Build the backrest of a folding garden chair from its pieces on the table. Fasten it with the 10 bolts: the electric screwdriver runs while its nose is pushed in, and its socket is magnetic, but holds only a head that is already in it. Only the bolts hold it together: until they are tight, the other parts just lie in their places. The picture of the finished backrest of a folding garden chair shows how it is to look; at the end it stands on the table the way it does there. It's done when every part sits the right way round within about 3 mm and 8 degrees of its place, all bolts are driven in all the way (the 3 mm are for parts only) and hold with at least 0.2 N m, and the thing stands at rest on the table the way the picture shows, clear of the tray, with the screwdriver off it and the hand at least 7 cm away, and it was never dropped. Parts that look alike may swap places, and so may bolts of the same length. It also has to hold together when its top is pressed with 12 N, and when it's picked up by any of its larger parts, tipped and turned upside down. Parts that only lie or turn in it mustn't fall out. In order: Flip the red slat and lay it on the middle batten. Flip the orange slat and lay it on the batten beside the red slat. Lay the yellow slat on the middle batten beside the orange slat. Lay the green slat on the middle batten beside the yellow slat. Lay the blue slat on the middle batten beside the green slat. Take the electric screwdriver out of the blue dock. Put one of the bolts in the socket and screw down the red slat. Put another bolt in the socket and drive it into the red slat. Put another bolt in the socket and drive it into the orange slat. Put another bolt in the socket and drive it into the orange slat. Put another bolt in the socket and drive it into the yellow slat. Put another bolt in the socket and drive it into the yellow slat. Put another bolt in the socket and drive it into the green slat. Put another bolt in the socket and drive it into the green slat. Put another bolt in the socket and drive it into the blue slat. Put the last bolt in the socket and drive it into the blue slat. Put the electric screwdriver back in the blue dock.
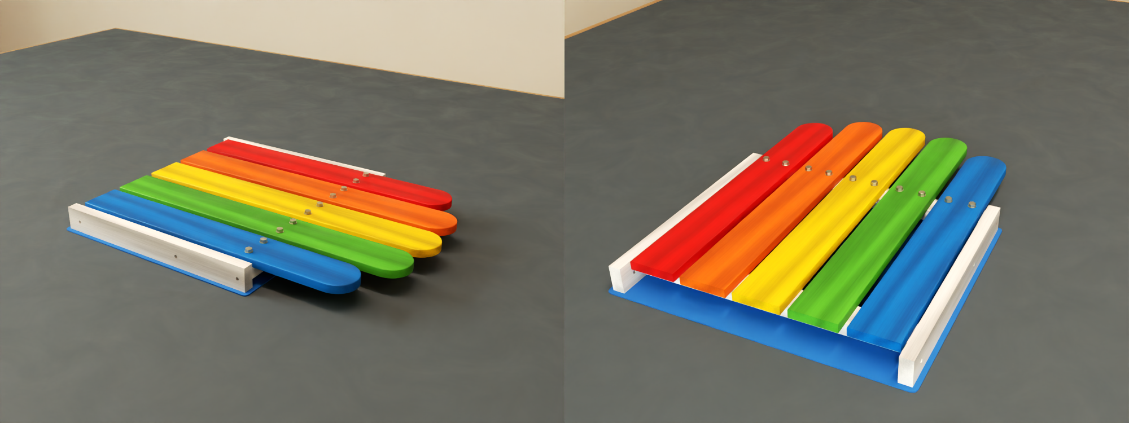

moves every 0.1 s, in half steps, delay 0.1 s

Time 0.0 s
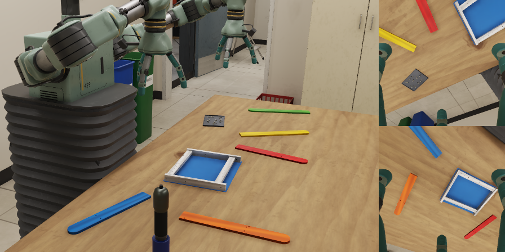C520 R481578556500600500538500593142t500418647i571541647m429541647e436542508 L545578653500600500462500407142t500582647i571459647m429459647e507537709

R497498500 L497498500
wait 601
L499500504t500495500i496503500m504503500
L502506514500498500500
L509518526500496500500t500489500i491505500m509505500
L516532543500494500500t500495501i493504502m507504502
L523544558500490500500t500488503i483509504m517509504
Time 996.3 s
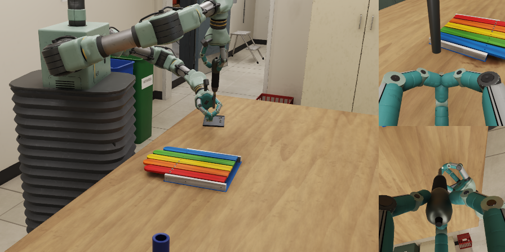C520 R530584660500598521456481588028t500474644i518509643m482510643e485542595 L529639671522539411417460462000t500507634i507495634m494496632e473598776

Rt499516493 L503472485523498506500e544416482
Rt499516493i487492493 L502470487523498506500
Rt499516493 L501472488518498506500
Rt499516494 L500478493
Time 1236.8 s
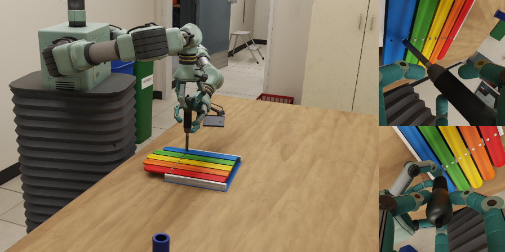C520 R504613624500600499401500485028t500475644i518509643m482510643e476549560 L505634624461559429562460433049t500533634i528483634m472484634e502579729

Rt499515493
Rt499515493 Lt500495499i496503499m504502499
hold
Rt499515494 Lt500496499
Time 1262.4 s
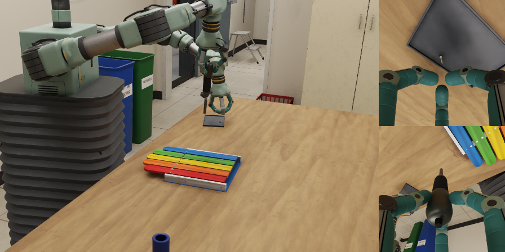C520 R521584637497597523400498496028t500475644i518510643m482510643e476539571 L545655729517599500413515547012t500514632i512493632m488493632e473567750

Rt499516493
Rt499516493
Rt499516493
Rt499516493
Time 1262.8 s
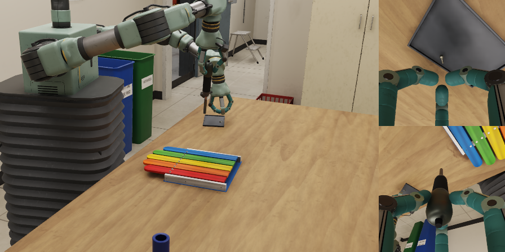C520 R521584637497597523400498496028t500475644i518510643m482510643e476539571 L545655729517599500413515547012t500514632i512493632m488493632e473567750

Rt499516493
Rt499516493 L497496498
Rt499516493
Rt499516493
Rt499516493
Rt499516493
Rt499516493
Rt499516493
Rt499516493
Rt499516493
Rt499516493
Rt499516493
Rt499516493
Rt499516493
Rt499516493
Rt499516493
Rt499516493m517486489
Rt499516493
Rt499516493
Rt499516493
Rt499516493
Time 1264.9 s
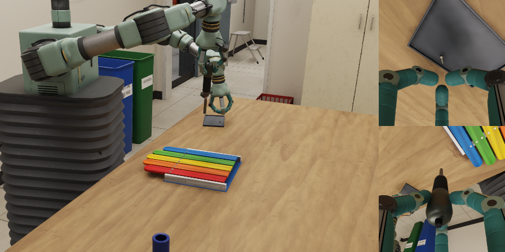C520 R521584637497597523400498496028t500475644i518510643m482510643e476539571 L545655729517599500413515547012t500514632i512493632m488493632e473567750

Rt499516493
Rt499516493
Rt499516493
Rt499516493 L497498498
Rt499516493 L497504498
Rt499516493 L497512498501498498500
Rt499516493 L498522496501496498500
Rt499516493 L496528495501494498500
Rt499516493 L497530493
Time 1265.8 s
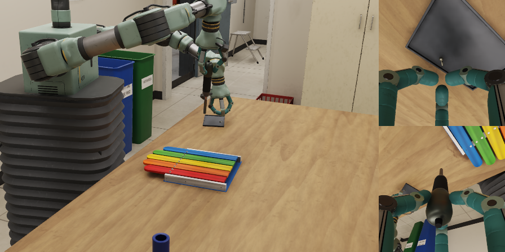C520 R521584637497597523400498496028t500475644i518510643m482510643e476539571 L545658729517598501413515546012t500514632i512493632m488493632e474569750

Rt499516493 L497528493500496497500
Rt499516493 L498524496
R496496499t499516493 L498520499
Rt499516493 L498514499
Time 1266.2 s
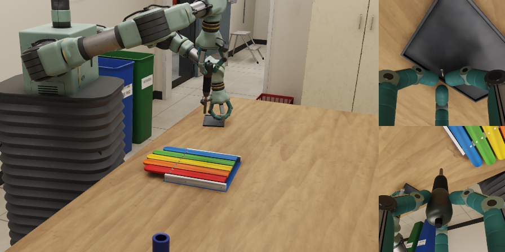C520 R521584637497597523400498496028t500475644i518510643m482510643e476539571 L545663728518598501412516544012t500514632i512493632m488493632e475573749

Rt499516493 L497508498
Rt499516493
Rt499516493
Rt499516493 L496504499i501499501m499499501
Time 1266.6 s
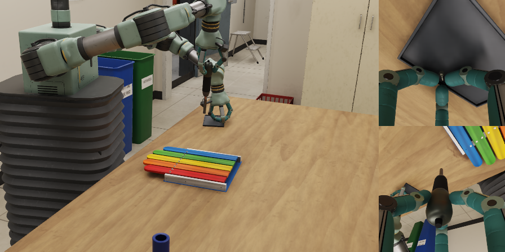C520 R521584637497597523400498496028t500475644i518510643m482510643e476539571 L546665728519598501412516544011t500513632i511493632m488493632e475573749

Rt499516493 Lt500501501i501499502
Rt499516493
Rt499516493 Lt500496501i497502501m503502501
Rt499516493
Rt499516493 Lt500496501i497502501m504502501
Rt499516493 L497502500t500496500i497502501m504502501
Rt499516493 L496496502t500495500i497502501m504502501
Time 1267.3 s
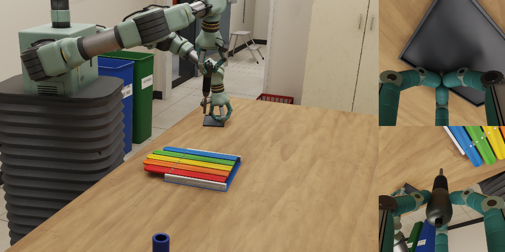C520 R521584637497597523400498496028t500475644i518510643m482510643e476539571 L546664728519598501412517544002t500509633i508495632m492496632e475573749

Rt499516493 L494490501t500501500i501499501m504502501
Rt499516493 L494482501t500499498i498501498m502501498
Rt499516493 L496472499t500495497i494503496m505503496
Rt499516493 L497462498t500493497i493504496m505503495
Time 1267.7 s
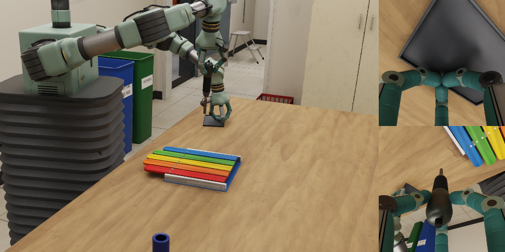C520 R521584637497597523400498496028t500475644i518510643m482510643e476539571 L545663728519598501412516544000t500509633i508496632m494496633e474572749

Rt499516493 L497464498t500494497i493504496m506504496
Rt499516493 L495472497i495503496m505503496
Rt499516493 L497482498t500496497m504503497
Rt499516493
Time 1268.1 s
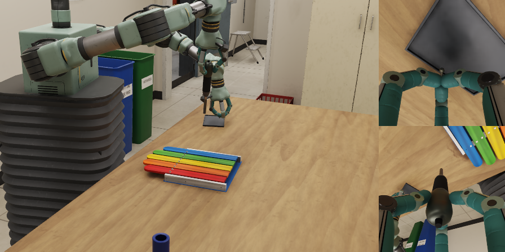C520 R521584637497597523400498496028t500475644i518510643m482510643e476539571 L545658728519598501412516544000t500507633i507496633m494496632e474569750

Rt499516493
Rt499516493
Rt499516493
Rt499516493
Rt499516493
Rt499516493
Rt499516493
Rt499516493
R498496496t499516493 L497492498500504500500
Rt499516493 L497486498502512501500
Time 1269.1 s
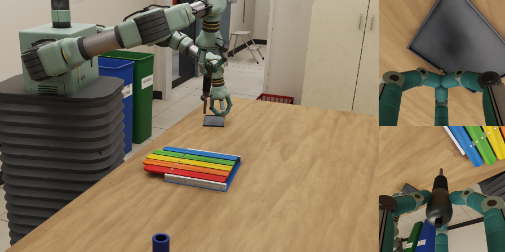C520 R521584637497597523400498496028t500475644i518510643m482510643e476539571 L545658728519598501412516544000t500507633i507496633m494496632e474569750

R497494493t499516493 L495480494503528500500
R496494492503500500500t499516493 L493476490506548499500
Rt499516493 L490474483510574497500
R496494495t499516493 L489474477512598496500
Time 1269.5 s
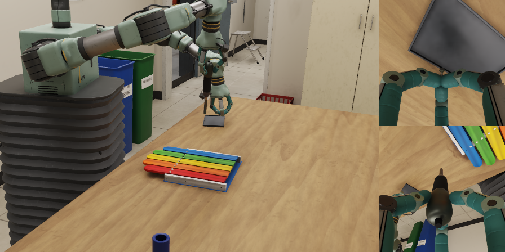C520 R521584636497597524400498496028t500475644i518510643m482510643e476539570 L545655727519598499422515561000t500507633i507496633m494496632e473567751

Rt499516493m518487489 L490476473513616495500e500486500
Rt499516493e503502510 L490478473515626493500
Rt499516493 L488480472515630489500e499488502
Rt499516493 L483486473516632487500
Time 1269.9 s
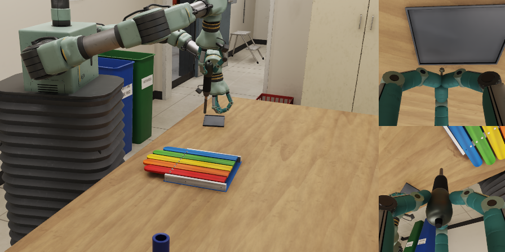C520 R522583636498597524400499496028t500475644i518510643m482510643e476539570 L544651722520598494482510598000t500507633i507496633m494496632e471565753

Rt499516493 L485480472516630484500
Rt499516493 L485480470516630484500
Rt499516493 L484480464515630479500
Rt499516493 L484476457512632476500
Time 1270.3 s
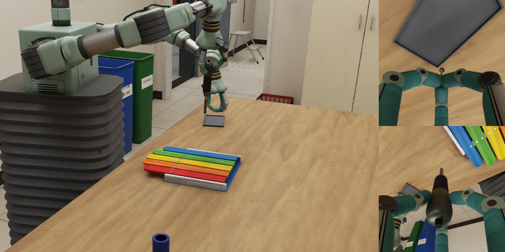C520 R521583636497597524400498496028t500475644i518510643m482510643e476538570 L542649718521597488550500586000t500507633i507496633m494496632e470563754

Rt499516493 L480474449511630471500
Rt499516493 L476470444508628469500
Rt499516493 L474470437505628462500
Rt499516493 L474470433503626458500e491504509
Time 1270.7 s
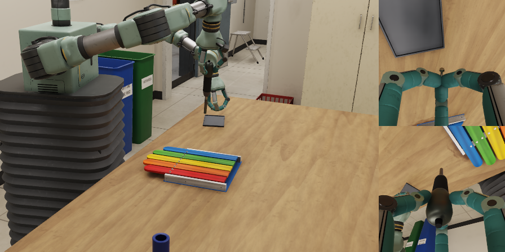C520 R521583636497597524400498496028t500475644i518510643m482510643e476538570 L538644708522594475597481514000t500507633i507496633m494496632e467563757

Rt499516493 L473474424500624451500
Rt499516493 L471472416499622446500
Rt499516493 L467476412499618440500
Rt499516493m518486488 L465476411496616433500
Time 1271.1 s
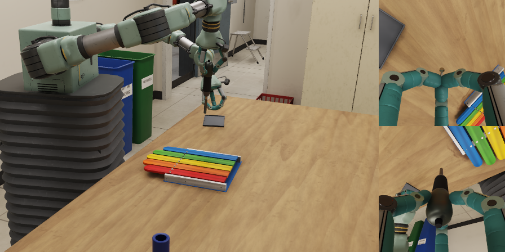C520 R521583636497597524400498496028t500475644i518510643m482510643e476538570 L534640694524587457570454446000t500507633i507496633m494496632e465565759

Rt499516493 L461478406495610428500
Rt499516493 L460482401492606421500
Rt499516493 L459486395490600417500
Rt499516493 L462488395488594413500
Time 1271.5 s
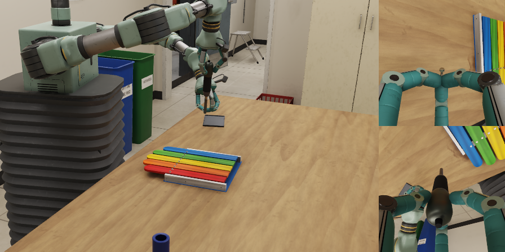C520 R521583636497597524400498496028t500475644i518510643m482510643e476538570 L528636677524574438497436423000t500507633i507496633m494496632e464572760

Rt499516493 L465492401488582417500
Rt499516493 L465496414487568425500
Rt499516493 L472498433490550441500
Rt499516493 L479498451492534455500
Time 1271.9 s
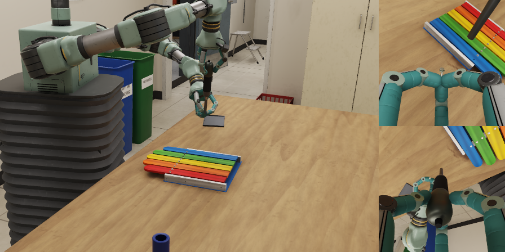C520 R521583636497597524400498496028t500475644i518510643m482510643e476538570 L522635659522557421434449445000t500507633i507496633m494496632e465583758

Rt499516493 L488498469494520474500
Rt499516493
Rt499516493 L496498495500502497500
Rt499516493 L497496498
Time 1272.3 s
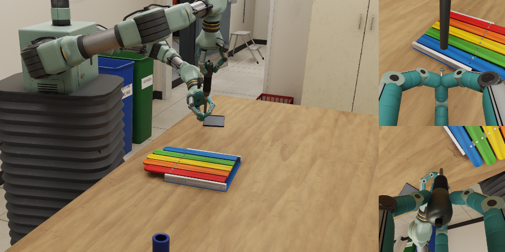C520 R521583636497597524400498496028t500475644i518510643m482510643e476538570 L520635654520552417421459455000t500507633i507496633m494496632e465586757

Rt499516493
Rt499516493
Rt499516493
Rt499516493
Rt499516493
Rt499516493
Rt499516493 B501502500
Rt499516492 B503512500
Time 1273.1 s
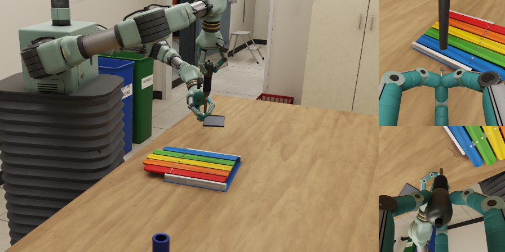C520 R521583636497597524400498496028t500475644i518510643m482510643e476538570 L520635654521552417421459455000t500507633i507496633m494496632e465586757

Rt499516492 B507527500
Rt499516493 B510540500
Rt499516493 B512546500
Rt499516493 B511545500
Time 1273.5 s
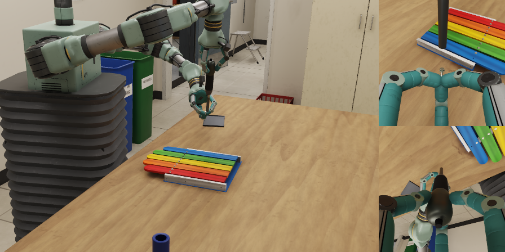C520 R526583646498597524400499496028t500475644i518510643m482510643e482538584 L524635665521552417421459455000t500507633i507496633m494496632e470586770

Rt499516493 B509536500
Rt499516493 B505520500
Rt499516493
Rt499516493i489493494
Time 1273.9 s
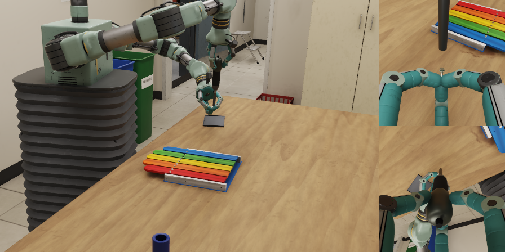C520 R531584661497597523400498496028t500475644i518510643m482510643e485538592 L530636679520551417421459455000t500507633i507496633m494496632e475585780

Rt499516493
Rt499516493
Rt499516493
Rt499516493
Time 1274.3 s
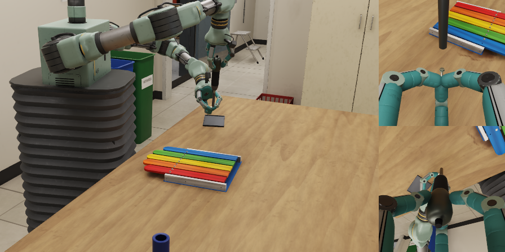C520 R530583658497597524400499496028t500475644i518510643m482510643e485538593 L529635677521552417421459455000t500507633i507496633m494496632e474586780

Rt499516493
Rt499516493
Rt499516493
Rt499516493
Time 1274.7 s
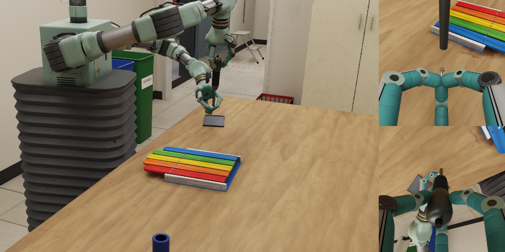C520 R530583659497597524400498496028t500475644i518510643m482510643e485538593 L529635677521552417421459455000t500507633i507496633m494496632e474586780

Rt499516493
R497496500t499516493
Rt499516493
Rt499516493
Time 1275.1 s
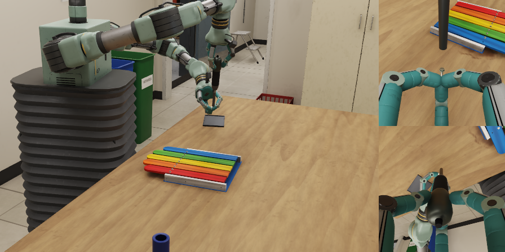C520 R530583659497597524400498496028t500475644i518510643m482510643e485538593 L529635678521552417421459455000t500507633i507496633m494496632e474586780

Rt499516493 L496496495
Rt499516493
Rt499516493
Rt499516493
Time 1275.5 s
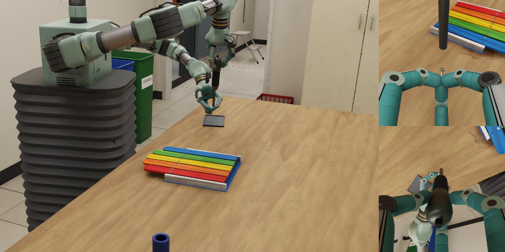C520 R530583659497597524400498496028t500475644i518510643m482510643e485538593 L529635677521552417421459455000t500507633i507496633m494496632e474586780

Rt499516493
Rt499516493i489494494
Rt499516493
Rt499516493
Rt499516493
Rt499516493
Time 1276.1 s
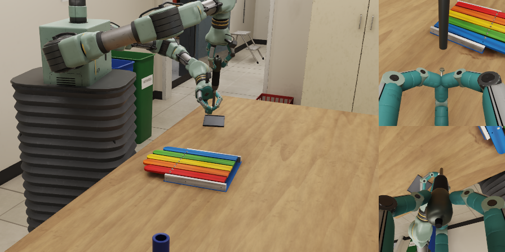C520 R530583659497597524400498496028t500475644i518510643m482510643e485538593 L529635677521552417421459455000t500507633i507496633m494496632e474586780

Rt499516493
Rt499516493
Rt499516493
Rt499516493
Rt499516493
Rt499516493
Rt499516493
Rt499516493
Rt499516493
Rt499516493
Rt499516493
Rt499516493
Rt499516493
Rt499516493
Rt499516493
Rt499516493
Rt499516493
Rt499516493
Rt499516493
Rt499516493
Rt499516493
Rt499516493
Rt499516493
Rt499516493
Rt499516493
Rt499516493
Rt499516493
Rt499516493
Rt499516493
Rt499516493
Rt499516493
Rt499516493
Rt499516493
Rt499516493
Rt499516493
Rt499516493
Rt499516493
Rt499516493
Rt499516493
Rt499516493
Rt499516493
Rt499516493
Rt499516493
Rt499516493
Rt499516493
Rt499516493i489494495 L497500493
Rt499516493 L499504487498500499500
Rt499516493 L499512477
Rt499515493 L501516474497500498500
Rt499515493 L501516474
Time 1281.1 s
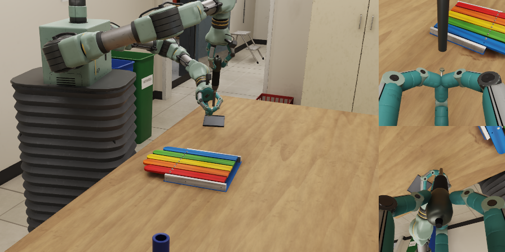C520 R530583659497597524400498496028t500475644i518510643m482510643e485538593 L529637674521551416420459455000t500507633i507496633m494496632e476588778

Rt499516493 L501512481
Rt499516493 L498506489
Rt499515493
Rt499515493 L497498498
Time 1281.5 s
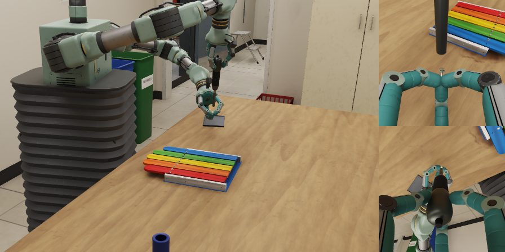C520 R530583659497597524400498496028t500475644i518510643m482510643e485538593 L530639672521550416420459456000t500507633i507496633m494496632e477589776

Rt499515493
Rt499516493
Rt499516493
Rt499515493
Rt499515493
Rt499515493
Rt499515493
Rt499515493i488494494
Rt499515493
Rt499515493
Rt499515493
Rt499515493
Rt499515493
Rt499515493
Rt499515493
Rt499515493
Rt499515493
Rt499515493
Rt499515493
Rt499515493
Rt499515493
Rt499515493
Rt499515493
Rt499515493
Rt499515493
Rt499515493
Rt499515493
Rt499515493
Rt499515493
Rt499515493
Rt499515493
Rt499515493
Rt499515493
Rt499515493
Rt499515493
Rt499515493
Rt499515493 L497494498
Rt499515493 L496488495
Rt499515493 L497482493500502497500
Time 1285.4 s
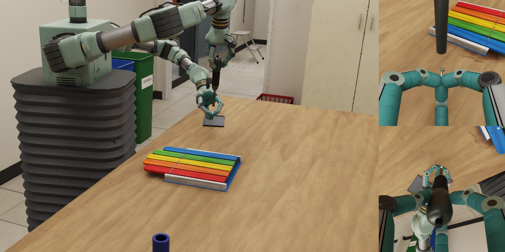C520 R530583659497597524400498496028t500475644i518510643m482510643e485538593 L530639672521550416420459456000t500507633i507496633m494496632e477589776

Rt499515493 L497476490
Rt499515493 L498472489
Rt499515493 L498472489501500498500
Rt499515493 L499476492
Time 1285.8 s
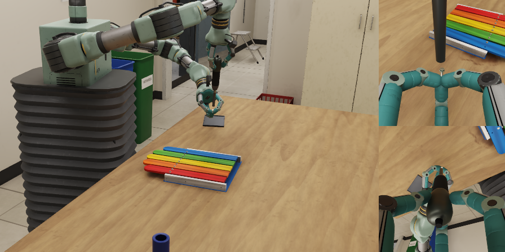C520 R530583659497597524400498496028t500475644i518510643m482510643e485538593 L530635671521550416419460456000t500507633i507496633m494496632e478587776

Rt499515493 L499482494
Rt499515493m519486487 L498486496
Rt499515493 L497488498
Rt499515493 L497490498
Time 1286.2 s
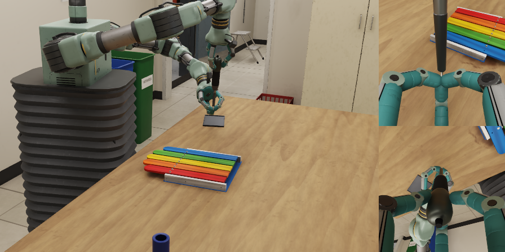C520 R530583659497597524400498496028t500475644i518510643m482510643e485538593 L530633670521550416419460456000t500507633i507496633m494496632e478585776

Rt499515493
Rt499515493
Rt499515493
Rt499515493
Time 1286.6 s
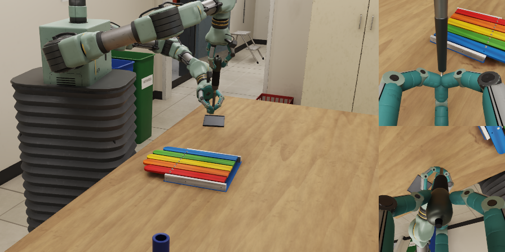C520 R530583659497597524400498496028t500475644i518510643m482510643e485538593 L530632670521550416419460456000t500507633i507495633m494496632e478585776

Rt499515493
Rt499515493
Rt499515493
Rt499515493
Rt499515493
Rt499515493
R496498495t499515493
R497500493t499515493
R497500490t499515493
R498500489t499515493
R498500489t499515494m518486488
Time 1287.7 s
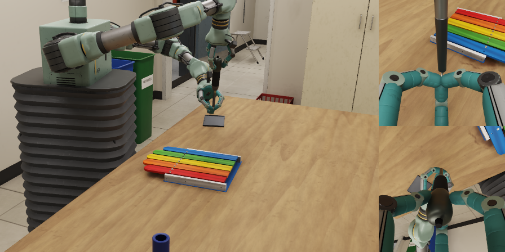C520 R531584658497597524400498496028t500475644i518510643m482510643e485538592 L530632670521550416419460456000t500507633i507495633m494496632e478585776

R499500492500512503500t499515493
R498500496499526504500t499515493
R497498500499540509500t499515493
R495498504499544509500t499515493
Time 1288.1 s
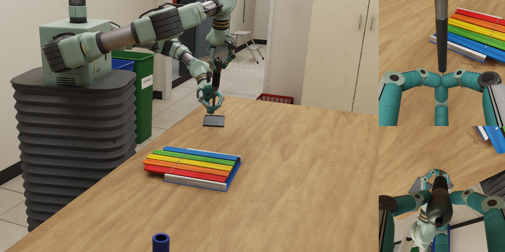C520 R531584657498597524400497502028t500475644i518510643m482510643e485539591 L530632670521550416419460456000t500507633i507495633m494496632e478585776

R494498505500546510500t499515493
R494498505499544509500t499515493
R495496504499544509500t499515493
R496496502499544509500t499516493
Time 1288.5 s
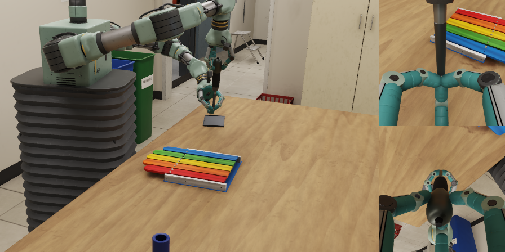C520 R531585658498597524406491533028t500475644i518510643m482510643e485539592 L530632670521550416419460456000t500507633i507495633m494496632e478585776

R496496502500546510500t499516493
R497498500500546510500t499516493 L497496498i494504496m505504496
R497498500497544510500t499515493 Lt500495496i493504495m506504495
R497498500497544510500t499515493 Li493505495
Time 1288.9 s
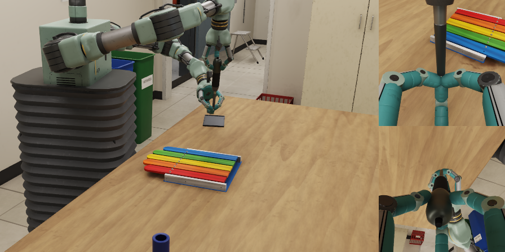C520 R531585659499597524420485558028t500475644i518510643m482510643e486540592 L530632670521550416419460456000t500507633i507495633m494496632e478585776

R497496500499544509500t499516493 Lt500496497i495504496m505503496
R498496499499546509500t499516493 Lm504503497
R497498498499546509500t499516493
R497498498499544509500t499516493 Lt500495497i494504495m505504496
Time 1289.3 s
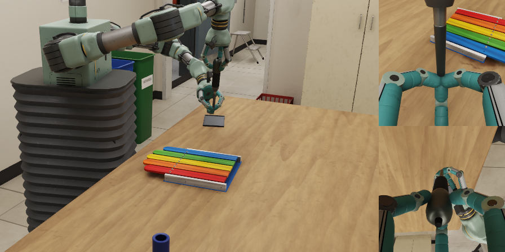C520 R531585659499597523440482578028t500475644i518510643m482510643e486540593 L530632670521550416419460456000t500507633i507495633m494496632e478585776

R497498498500534507500t499516493 Lt500495496i493505495m506504495
Rt499516493 Lt500494496i492505494m507505495
Rt499516493 Lt500496497i495504496m504503496
Rt499516493
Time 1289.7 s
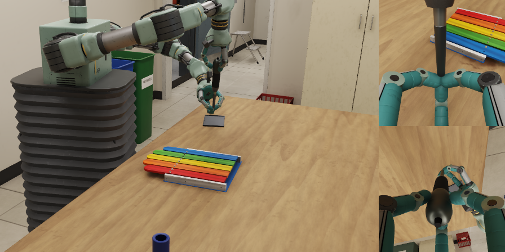C520 R531585659499597522456480587028t500475644i518510643m482510643e486540593 L530632670521550416419460456000t500507633i507495633m494496632e478585776

Rt499516493
Rt499516493e496482509 Lm505503497
Rt499516493
Rt499516493
Rt499516493
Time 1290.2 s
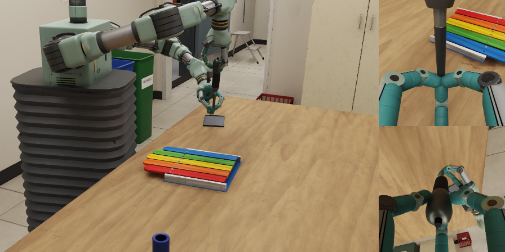C520 R531585659499598522456480587028t500475644i518510643m482510643e485537593 L530632670521550416419460456000t500507633i507495633m494496633e478585776

Rt499516493
Rt499516493 L497496498498500499500
Rt499516493 L498496496494500498500
Rt499516493 L498498496490500497500m504503497
Rt499516493 L496498495485500497500t500497498i496503497
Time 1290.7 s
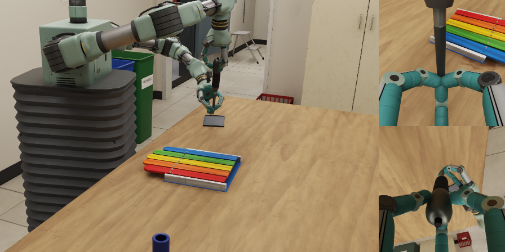C520 R531585659499597522456480587028t500475644i518510643m482510643e485537593 L530632670521548415419460457000t500507633i507495633m494496633e477588776

Rt499516493 L496498495482502494500m503503498
Rt499516493 L498498496482500494500i497503497m503502498
Rt499516493 L498498496483500496500t500498498i497502498
Rt499516493 L498498496490500497500
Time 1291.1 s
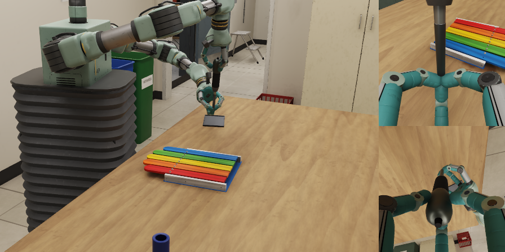C520 R531585659499597522456480587028t500475644i518510643m482510643e485537593 L530632669522538410418458462000t500507633i507495633m494496633e474596776

Rt499516493 L497502498494500498500m502502498
Rt499516493 L496508499
Rt499516493 L495520504500500500500i498502498
Rt499516493m517487489 L494530508504500501500t500498499
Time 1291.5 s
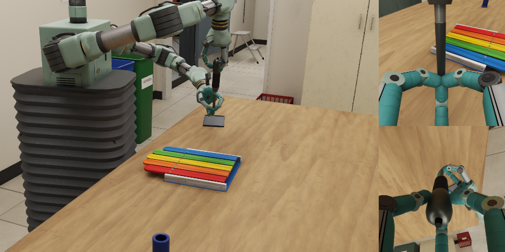C520 R531585659499598522456480587028t500475644i518510643m482510643e485538593 L530633669523534409417457463000t500507633i507495633m494496633e472599776

Rt499516493 L496530509
Rt499516493 L497526508504500501500m502502499
Rt499516493 L497516505504500501500
Rt499516493
